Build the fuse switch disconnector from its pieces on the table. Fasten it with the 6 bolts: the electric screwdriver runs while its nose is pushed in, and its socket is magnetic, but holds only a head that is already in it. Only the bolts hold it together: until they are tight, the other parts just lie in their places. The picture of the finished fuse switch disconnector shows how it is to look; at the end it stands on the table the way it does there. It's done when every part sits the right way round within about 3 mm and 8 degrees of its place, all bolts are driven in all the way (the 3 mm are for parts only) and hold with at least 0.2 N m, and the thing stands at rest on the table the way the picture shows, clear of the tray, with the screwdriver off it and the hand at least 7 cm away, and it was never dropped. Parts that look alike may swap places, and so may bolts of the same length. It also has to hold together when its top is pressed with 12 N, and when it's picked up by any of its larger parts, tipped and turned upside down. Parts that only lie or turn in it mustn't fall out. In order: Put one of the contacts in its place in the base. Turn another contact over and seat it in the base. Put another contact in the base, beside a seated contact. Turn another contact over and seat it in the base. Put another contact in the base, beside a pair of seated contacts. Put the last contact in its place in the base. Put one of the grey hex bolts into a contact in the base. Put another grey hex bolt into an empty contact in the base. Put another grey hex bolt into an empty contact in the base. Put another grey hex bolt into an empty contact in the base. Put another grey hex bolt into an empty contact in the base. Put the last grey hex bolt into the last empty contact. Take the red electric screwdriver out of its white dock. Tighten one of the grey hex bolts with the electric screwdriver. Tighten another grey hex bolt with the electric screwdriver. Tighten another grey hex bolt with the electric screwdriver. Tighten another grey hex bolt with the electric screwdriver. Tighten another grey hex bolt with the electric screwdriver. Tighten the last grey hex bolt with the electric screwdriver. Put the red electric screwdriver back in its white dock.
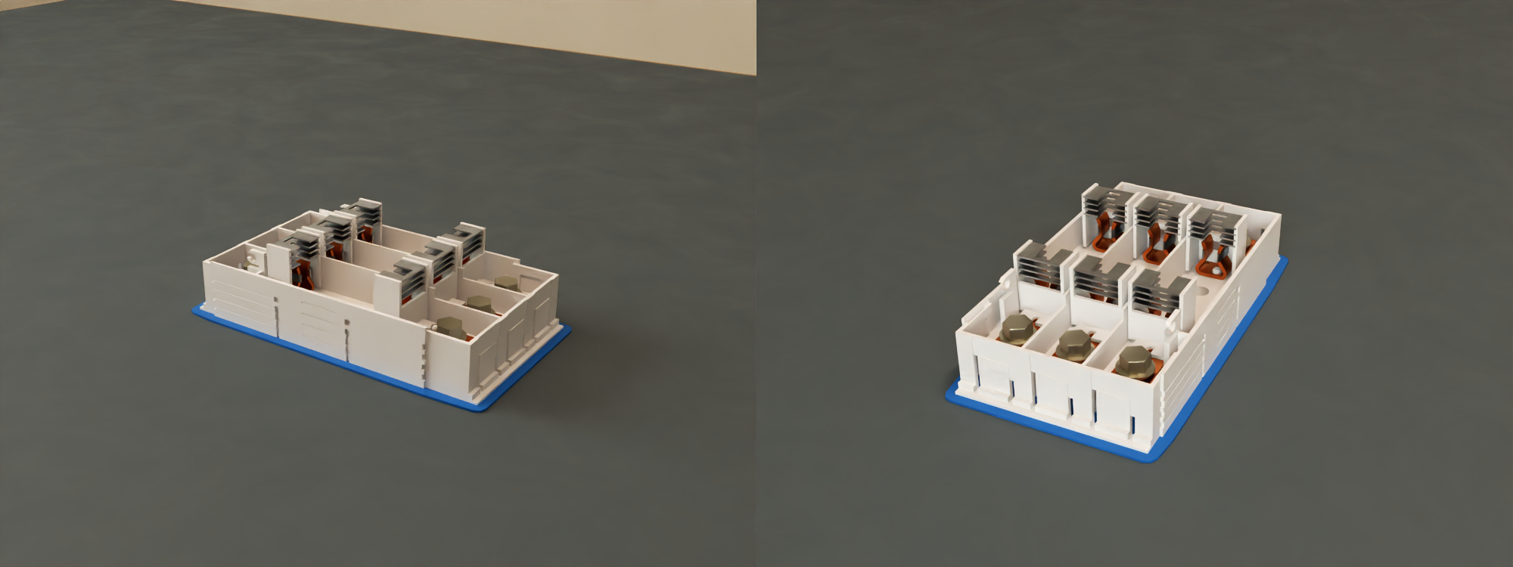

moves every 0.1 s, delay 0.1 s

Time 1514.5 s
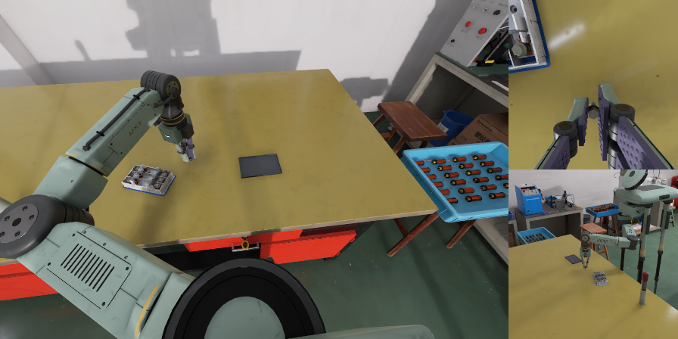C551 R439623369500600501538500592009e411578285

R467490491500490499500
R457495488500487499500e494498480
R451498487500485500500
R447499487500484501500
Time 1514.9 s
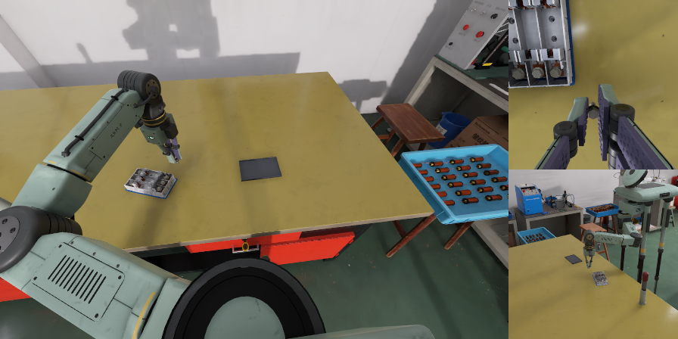C551 R424622365501600501523499597009e408577276

R449501487500484501500
R448501486501484501500e496499483
R453504486501485500500
R461508488500488500500
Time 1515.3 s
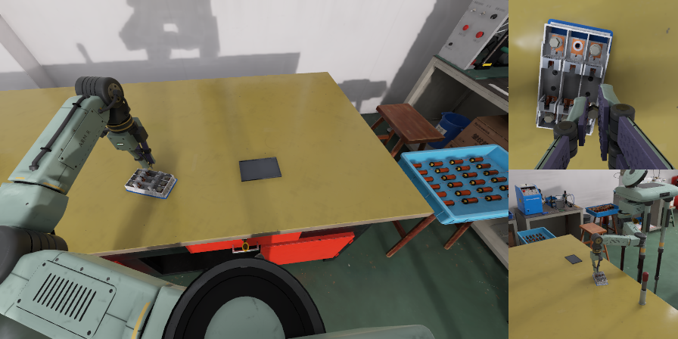C551 R403623360500600501500499600009e406578270

R473512492500492500500
R483516495500495501500
R491516497500497501500
R497513499
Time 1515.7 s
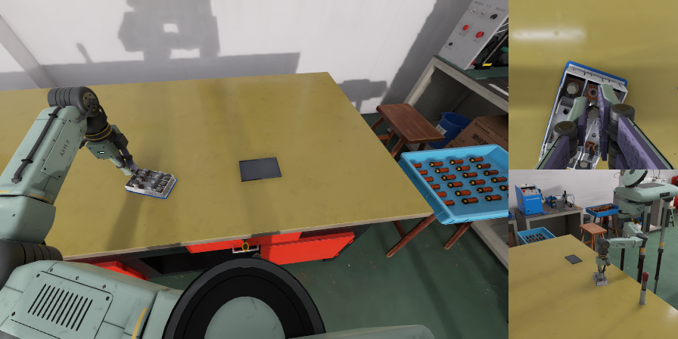C551 R392628357500600501489499599009e406581268

R500508500
hold
hold
R500500500500500500497
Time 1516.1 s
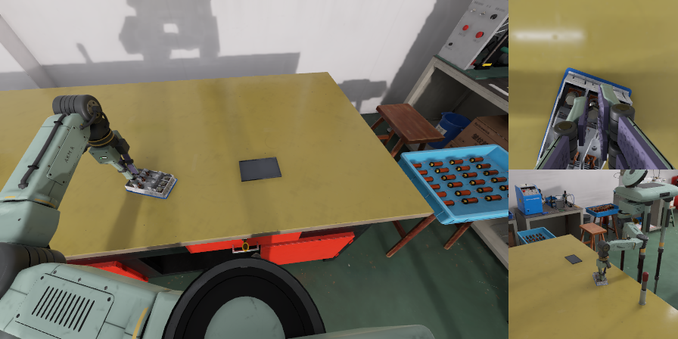C551 R392631357500600501489499599009e406582268

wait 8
R500497500
hold
R500498500500500500497
hold
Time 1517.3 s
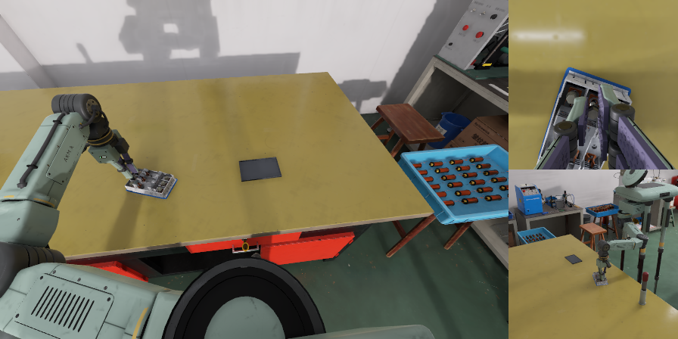C551 R392630357500600501489499599009e406582268

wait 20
R500501501501500500500
R501502501
R501503501501500500500
R501503500
R500503500
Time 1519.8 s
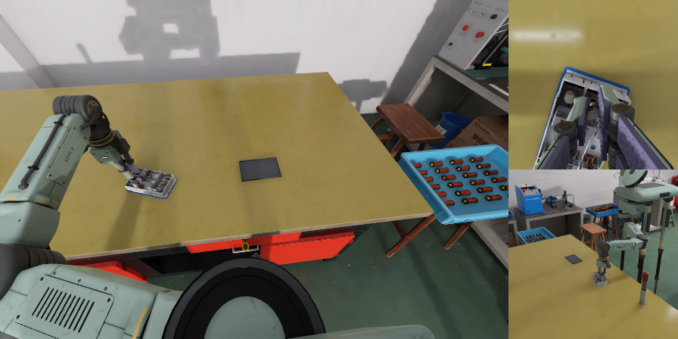C551 R392631357500600502489498599009e406583267

R499503500
hold
R500501500
R500501500
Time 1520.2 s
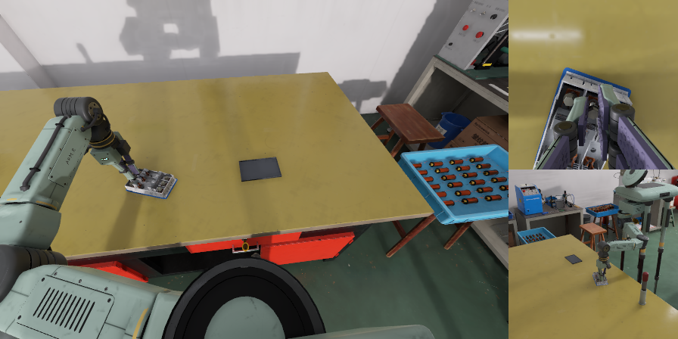C551 R392632357500600502489498599009e406584267

hold
R500502500
R500502500
R500502500
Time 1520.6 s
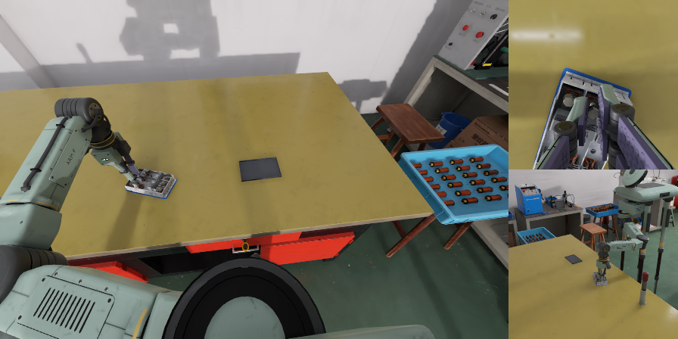C551 R392633357500600502489498599009e406584267

hold
R500501500
hold
hold
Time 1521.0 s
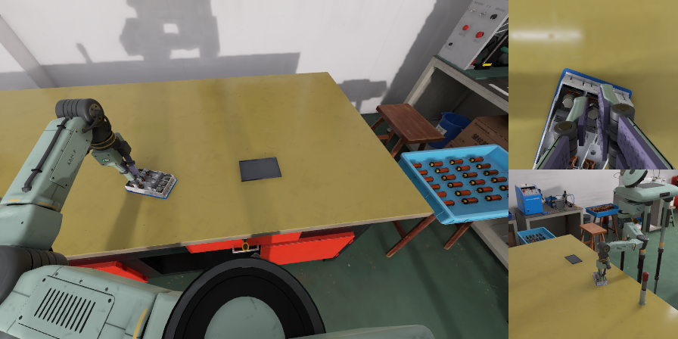C551 R392633357500600503489497599009e406584267

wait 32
R499500500
hold
R500501500
hold
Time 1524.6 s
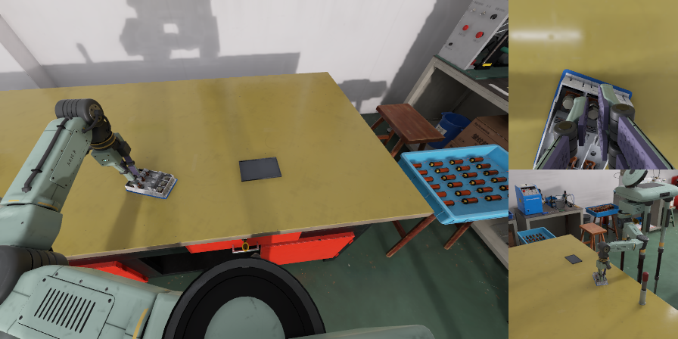C551 R392633357500600503489497599009e406584267

hold
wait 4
R500500500500500500515
R500500500500500500507
hold
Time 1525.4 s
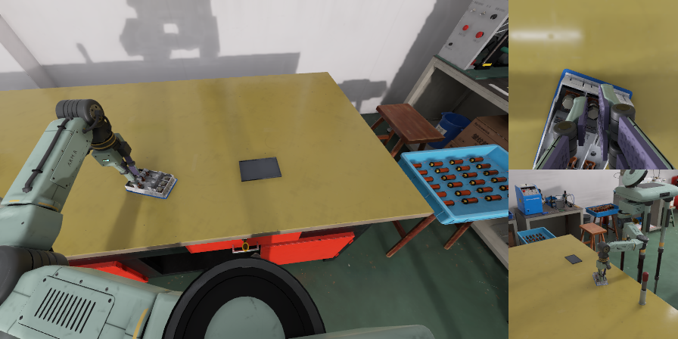C551 R392633357500600503489497599017e406584267

hold
hold
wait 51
R500498500
R500495500
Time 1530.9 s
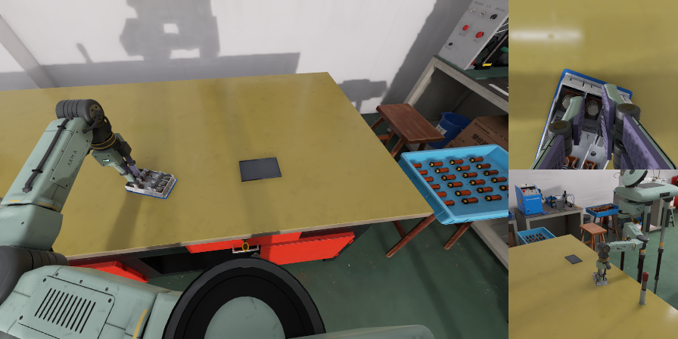C551 R392633357500600502489498599017e406584267

R500490500
R500486500
R500487499
R500490499
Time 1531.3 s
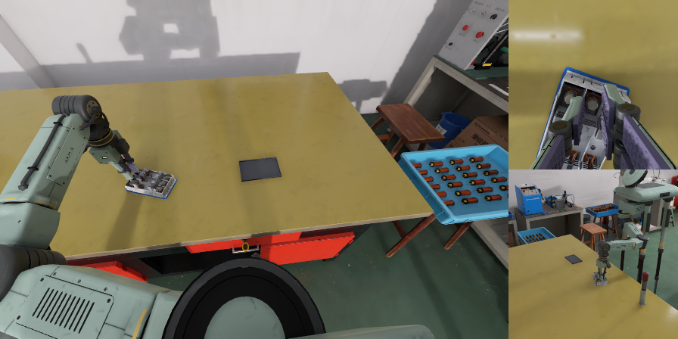C551 R392629357500600503489497599017e406582267

R500495500
hold
hold
hold
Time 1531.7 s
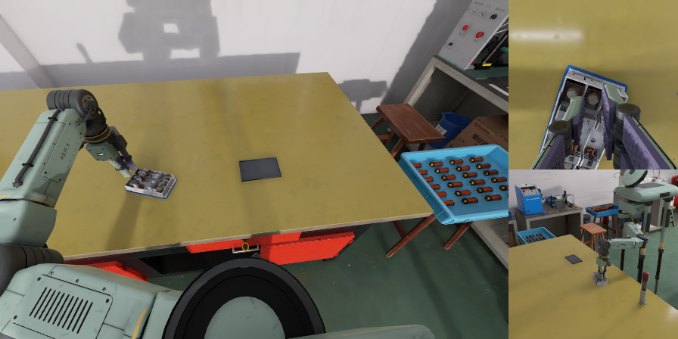C551 R392627357500600503489497599017e406582267

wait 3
B500503500
B501508500
B502514500
B503520500
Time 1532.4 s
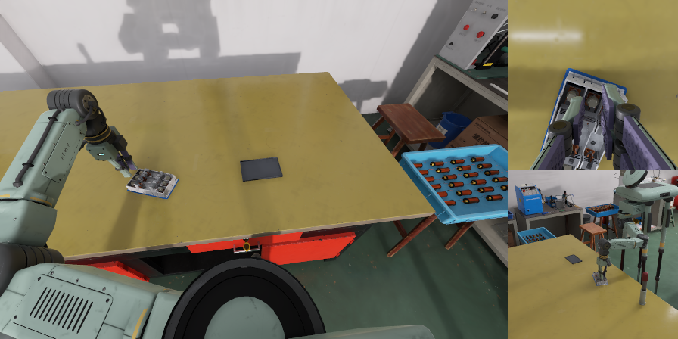C551 R392627357500600503489497599017e406582267

B504526500
B505530500
B506535500
B506539500
